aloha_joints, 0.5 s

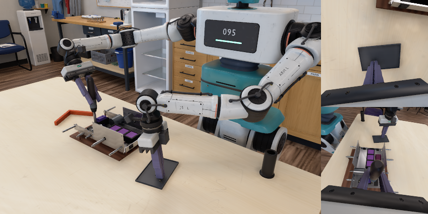R joints 48 71 -44 67 116 -96 -97, 438 -430 154, 0 65 -76, 100 0 0, 30. L joints 61 -7 -70 57 52 -99 168, 482 -25 17, -5 13 -99, -94 -35 0, 2. Torso joints 353. Base. Camera 990 442 577, -67 -61 -42, -67 74 -1
[1.065, -0.115, -1.223, 0.991, 0.906, -1.735, 2.931, 0.01, 0.845, 1.239, -0.767, 1.168, 2.029, -1.683, -1.690, 0.23, 0.353, 0.000, 0.000, 0.000]

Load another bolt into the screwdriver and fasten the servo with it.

[1.064, -0.117, -1.224, 0.986, 0.905, -1.733, 2.929, 0.00, 0.836, 1.234, -0.768, 1.159, 2.026, -1.676, -1.702, 0.00, 0.353, 0.000, 0.000, 0.000]
